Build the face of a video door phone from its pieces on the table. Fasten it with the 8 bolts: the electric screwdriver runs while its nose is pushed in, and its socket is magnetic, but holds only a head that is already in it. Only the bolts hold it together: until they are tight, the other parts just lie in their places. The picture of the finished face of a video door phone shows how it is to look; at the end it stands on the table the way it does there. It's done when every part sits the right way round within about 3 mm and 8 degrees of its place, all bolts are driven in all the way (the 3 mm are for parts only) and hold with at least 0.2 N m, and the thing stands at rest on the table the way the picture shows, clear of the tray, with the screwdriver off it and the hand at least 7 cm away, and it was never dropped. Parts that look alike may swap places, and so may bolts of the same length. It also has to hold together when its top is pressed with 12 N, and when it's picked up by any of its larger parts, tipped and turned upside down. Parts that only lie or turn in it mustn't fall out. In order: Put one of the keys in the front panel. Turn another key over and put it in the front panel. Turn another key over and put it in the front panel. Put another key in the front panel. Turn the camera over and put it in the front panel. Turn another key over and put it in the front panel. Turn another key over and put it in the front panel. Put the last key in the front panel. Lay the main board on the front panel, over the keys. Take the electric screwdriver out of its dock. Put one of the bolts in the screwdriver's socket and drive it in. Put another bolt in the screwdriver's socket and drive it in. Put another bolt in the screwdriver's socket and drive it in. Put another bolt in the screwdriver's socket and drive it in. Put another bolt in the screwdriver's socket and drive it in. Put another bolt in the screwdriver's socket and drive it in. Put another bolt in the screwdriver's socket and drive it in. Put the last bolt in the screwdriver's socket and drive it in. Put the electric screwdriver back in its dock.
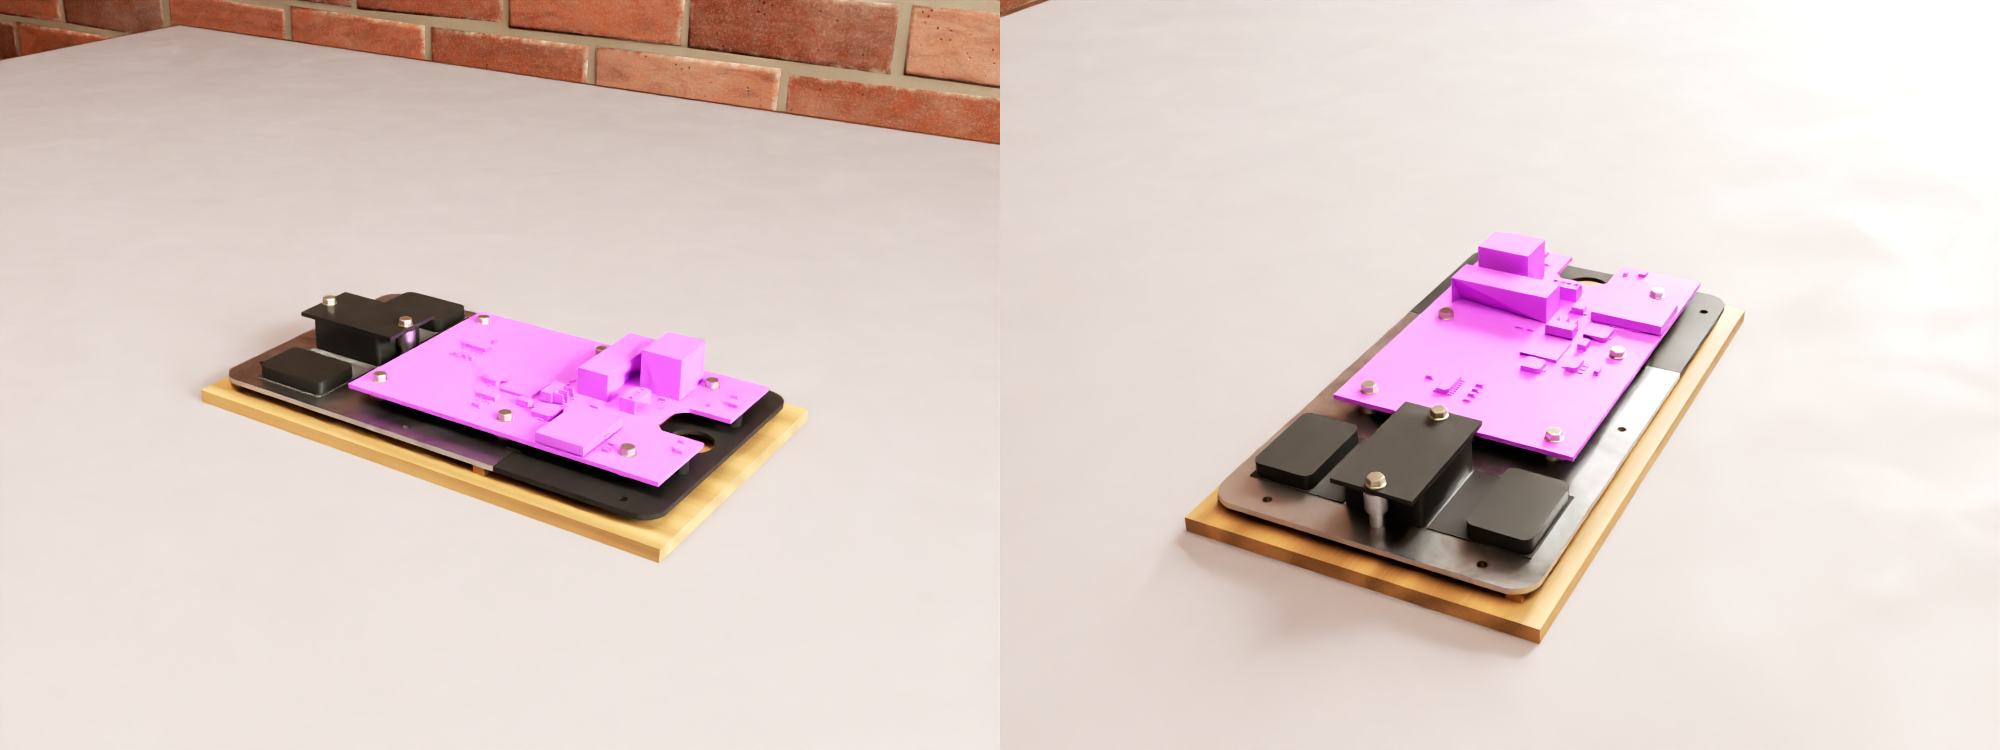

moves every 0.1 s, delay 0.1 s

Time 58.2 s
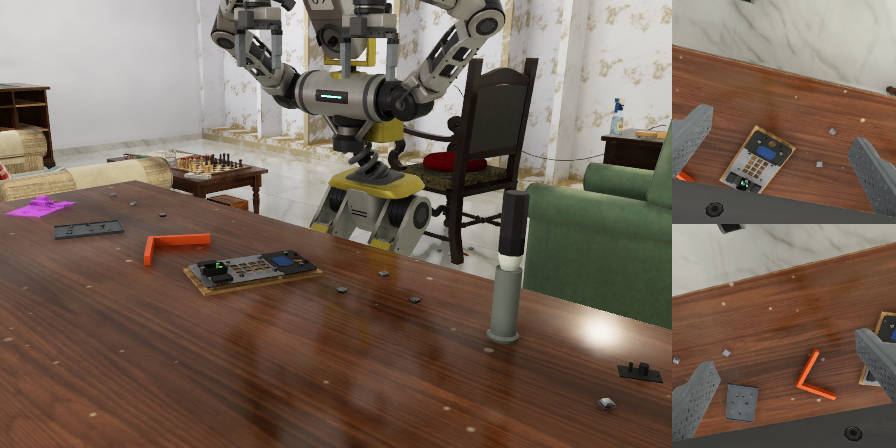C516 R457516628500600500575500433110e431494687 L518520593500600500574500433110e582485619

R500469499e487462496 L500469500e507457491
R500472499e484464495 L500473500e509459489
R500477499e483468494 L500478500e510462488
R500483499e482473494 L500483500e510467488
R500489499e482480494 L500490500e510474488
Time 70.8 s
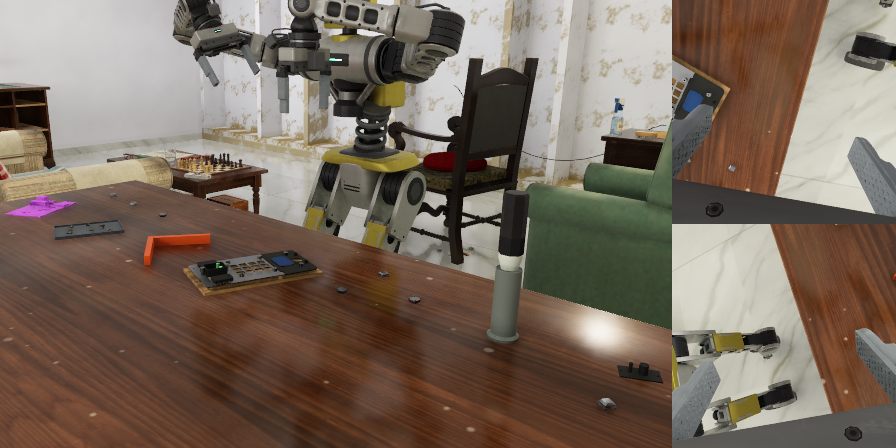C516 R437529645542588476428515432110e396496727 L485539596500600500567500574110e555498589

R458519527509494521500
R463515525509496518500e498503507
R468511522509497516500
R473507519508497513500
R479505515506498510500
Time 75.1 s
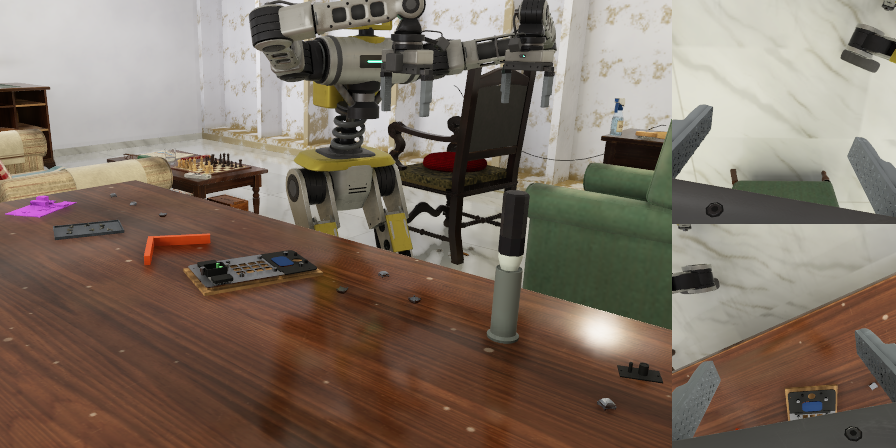C516 R541539591500600500561500421110e467496595 L620539651499600500440500580110e645501714

R493500499 L497500494 B501500564
R492500498500502500500 L497500493500502500500 B502500559
R492500497500502500500 L497500492500502500500 B501500553
R491500497500503500500 L497500491500503500500 B501500547
R490499496500503500500 L496500490 B501500541
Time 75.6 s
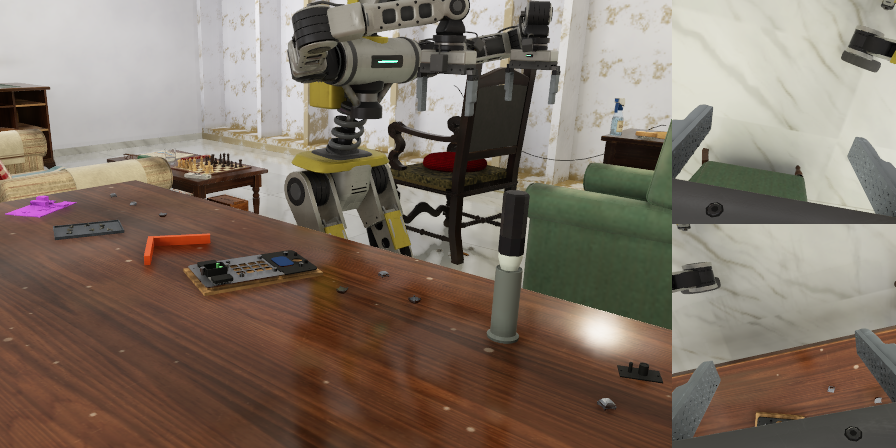C516 R563539597500600500575500434110e493497585 L629539672499600500425500566110e639500742

R490500495500503500500 L497500489500502500500 B501500535
R490500495500502500500 L497500488500503500500 B501500529
R489500495500503500500 L497500488500503500500e501494489 B500500522
R489500495500503500500 L497500488500503499500 B500500515
R488501495500503500500 L497500488500503499500 B500500508
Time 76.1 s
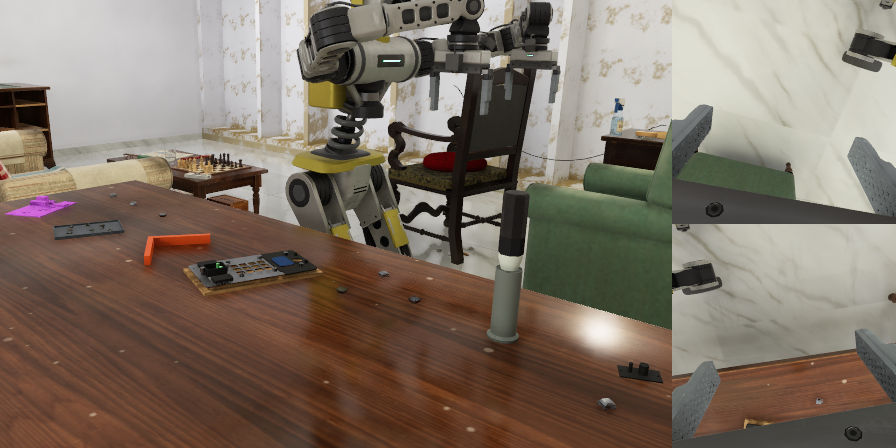C516 R569539599500600500578500437110e500497582 L631539677499600500422500562110e636499747

R488501494500503500500 L496500488500504500500 B503500502
R490500495500503500500 L497500489 B511500500
R493499496 L498500491500502500500 B523500500
R498500498501501500500 B536500500
B547500500
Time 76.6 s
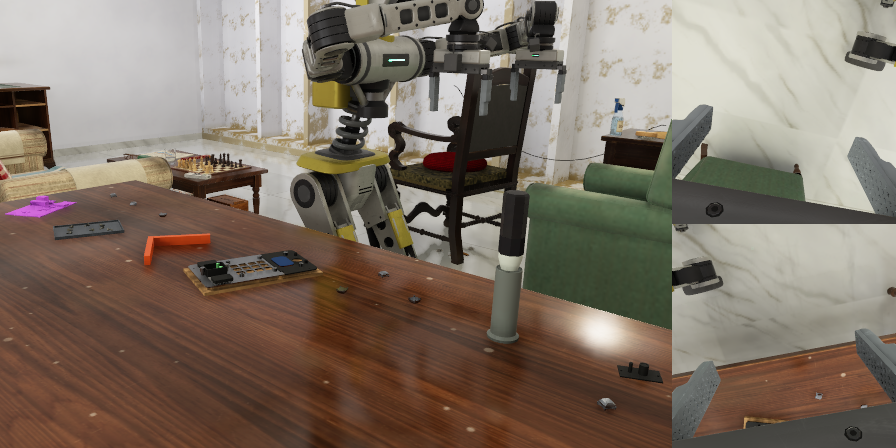C516 R569539593500600500576500435110e499498578 L634539669500600500425500566110e639498740

R500501498 L501500498 B555500501
R501501499 L501500499 B561500501
B565500500
R500501500 L500501500 B566500500
B565500500
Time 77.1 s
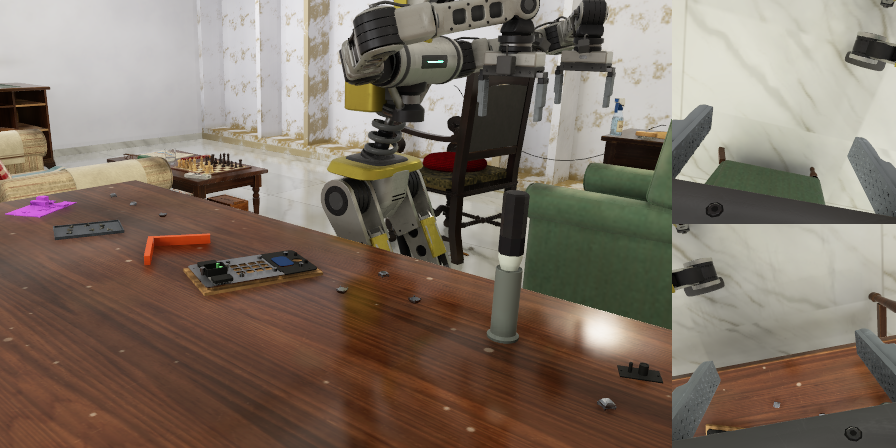C516 R595539570500600501576500435110e526498554 L661539645500600500424500566110e667498716

B562500501
B556500501
L500500501 B548501500
L499499501 B537500500
B526500500
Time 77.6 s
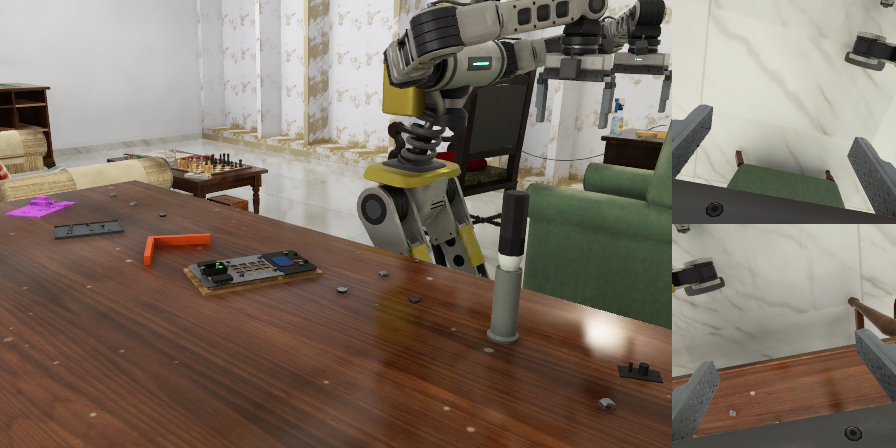C516 R617539552500600501576501435110e548498535 L682539627500600500424500565110e688498698

B514500500
B505500498
R498499500 L499499499500501500500 B501500494
R494499498499501500500 L498499495 B502500487
R491500495500503500500 L497500490500502500500 B504500480
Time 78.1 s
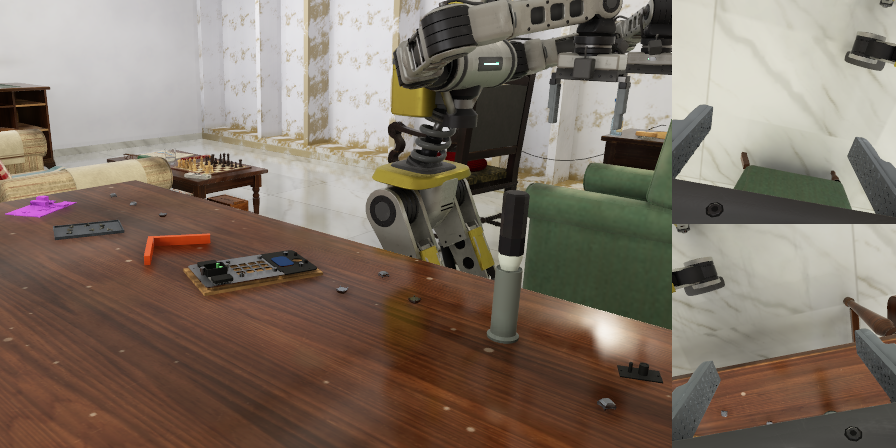C516 R618539549500600501575500434110e550498533 L684539623500600500426500567110e691498694

R489500495500503500500 L497501488500503500500 B506500473
R488500496500503500500 L496500488500504500500 B508500466
R488500496500503500500 L495500488500503500500 B509500459
R488500496500504500500 L495501488500503500500 B510499453
R488500497500503500500 L495500488500503500500 B511499448
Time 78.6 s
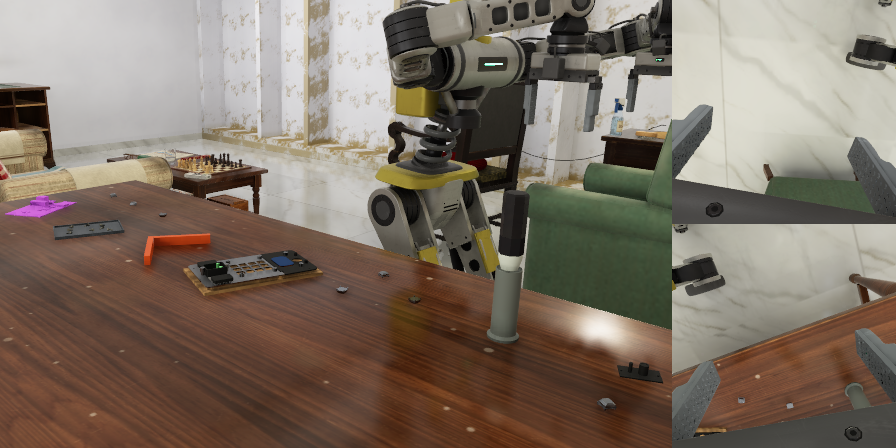C516 R599539539500600500560500420110e528499535 L679539599500600500440500580110e698497667

R489500498500503500500 L494500490500503500500 B513499442
R490500498 L495500491500503500500 B514500437
R490500499500503500500 L495500492 B514500432
R491500500 L494500493500502500500 B515499428
R491500501500502500500 L494500494500502500500 B516498424
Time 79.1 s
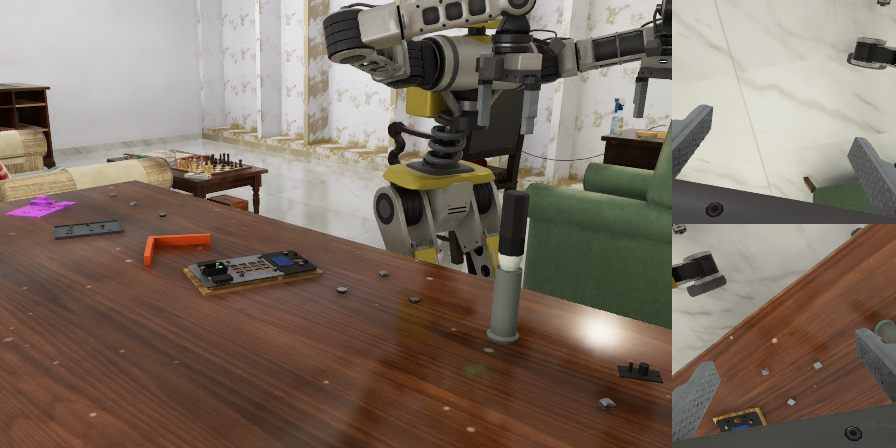C516 R573539532500600500537500407110e507500543 L666539569500600501462499593110e700497636

R492500500500502500500 L494500494500502500500 B517498421
R493500501 L495500495499502500500 B517499419
R495500502500501500500 L496500497 B517499417
R496500502501501500500 L497500498500501500500 B518499415
R496500501 L497500498 B518499414
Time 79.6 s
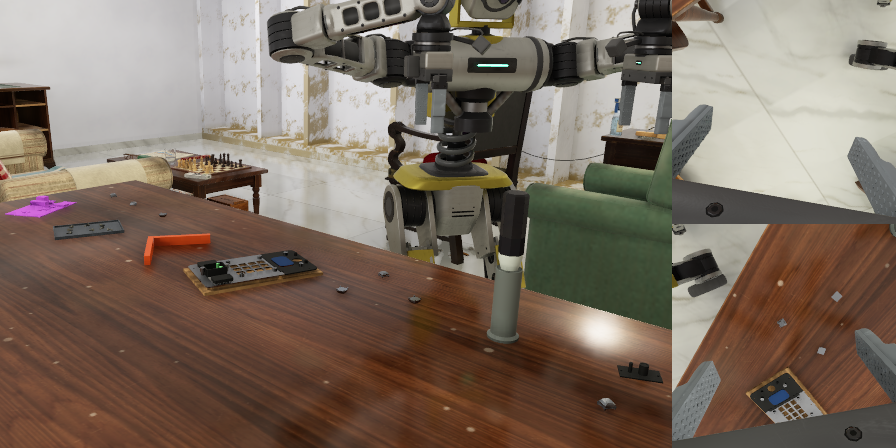C516 R539539532501600500506500400110e479501563 L639539537499600500494500600110e692497590

R497501501500501500500 L497500498500501500500 B518499414
R498500501 B518498414
B518498414
R500500499 B518498416
R502500499 L501500501 B517499418
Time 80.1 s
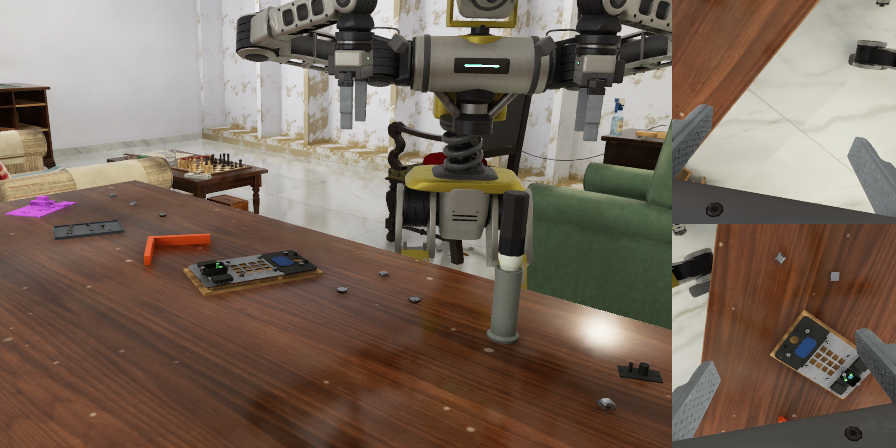C516 R504539543501600500470500405110e458501597 L599539513500600501530500595110e665497541

R503500498 L503500501500499500500 B517499421
R503500497500499500500 L505500500 B516499424
R503500496500498500500 L506500500500499500500 B515499427
R504500496 L506500500499498500500 B514499431
R504500495500498500500 L507499500 B514499436
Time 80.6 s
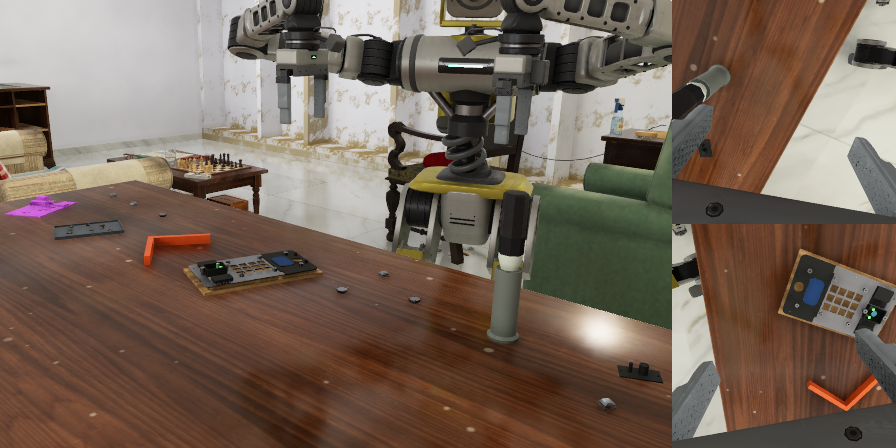C516 R484539557501600500448500414110e452501617 L570539505500600501552499585110e642497518

R504500493500498500500 L508500499500498500500 B513500442
R505500492500498500500 L509500499500498500500 B511500447
R505499492500498500500 L510500499500497500500 B510500452
R505499492500497500500 L510499499500497500500 B509499458
R504500490500497500500 L509500498500498500500 B507499465
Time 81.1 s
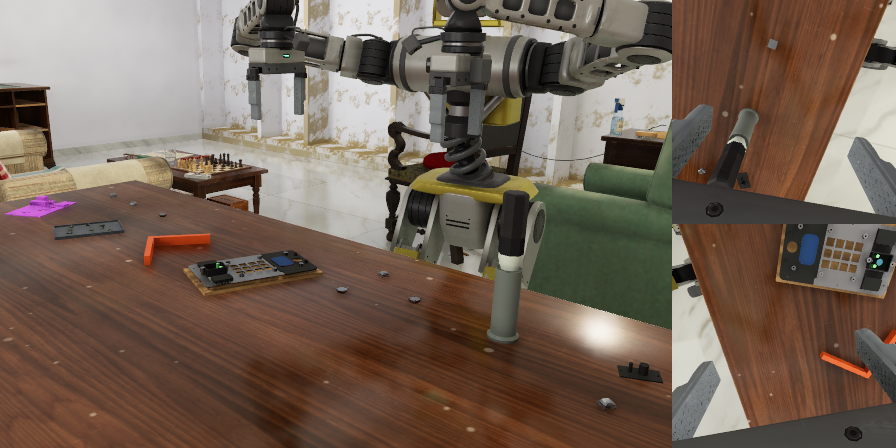C516 R472539568501600499435500424110e452500634 L548539503500600500565500576110e620497502

R505500489500497500500 L511500497500497500500 B506500472
R505500489500497500500e502494488 L513500496500497500500 B504500479
R506500488500497500500 L513500496500497500500e513499501 B503500486
R505500488500497501500 L512500497500497500500 B502500493
R505500489500497500500 L512500497500497500500 B506500498
